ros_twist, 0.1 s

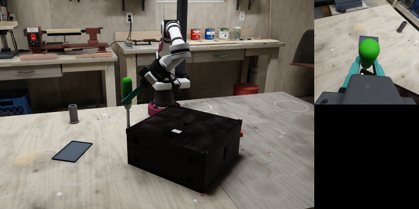R 436 -256 244, -36 -63 -69, -87 49 0, 29. Camera 1333 -389 553, -91 24 -34, 26 97 0

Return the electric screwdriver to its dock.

twist: {linear: {x: 0.000, y: 0.000, z: 0.000}, angular: {x: 0.00, y: 0.00, z: 0.00}}
gripper: {position: 0.000}
